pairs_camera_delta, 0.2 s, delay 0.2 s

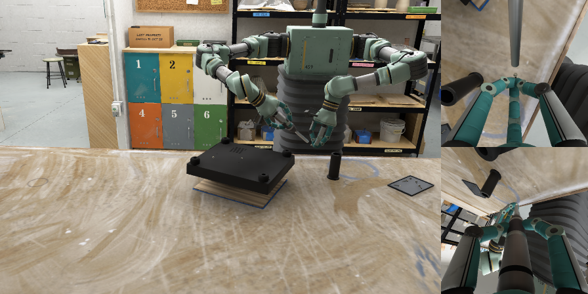R 258 -94 1412, 74 51 44, -24 -40 88, 23, tips 0 -18 145, 21 11 146, -14 8 145. L 389 -11 1489, -27 92 29, -71 -39 59, 0, tips 0 4 146, 4 -1 146, -5 -4 146. Base. Camera 641, 1 -93 -38

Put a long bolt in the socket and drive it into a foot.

R: position x=+13 y=+6 z=+10 rotation rx=-0.5 ry=+0.4 rz=+0.4 grip=-1 thumb thumb_x=-1 thumb_y=+29 thumb_z=-19 index index_x=-41 index_y=-23 index_z=-32 middle middle_x=+37 middle_y=-17 middle_z=-31 | L: position x=+0 y=+0 z=+0 grip=+51 thumb thumb_x=+0 thumb_y=-31 thumb_z=-24 index index_x=-36 index_y=+20 index_z=-38 middle middle_x=+38 middle_y=+22 middle_z=-39 | base forward=+0 left=+0 turn_left=+0.0
